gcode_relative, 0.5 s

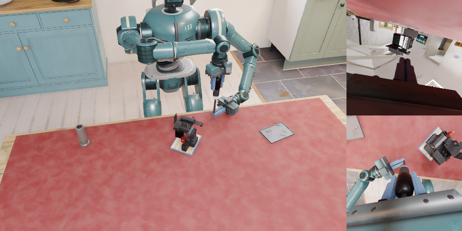R 357 150 262, 1 1 -100, 34 -94 0, 34. L 352 158 84, 50 -86 -1, 86 50 0, 3. Base. Camera 1342 -214 1029, -73 12 -68, 17 99 -1

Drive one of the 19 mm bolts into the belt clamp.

T1 G91 G1 X-0.1 Y0.0 Z4.1 A0.1 B-0.3 C0.1 S0.0
T2 G91 G1 X0.0 Y0.5 Z-2.0 A0.4 B0.2 C-0.2 S6.0
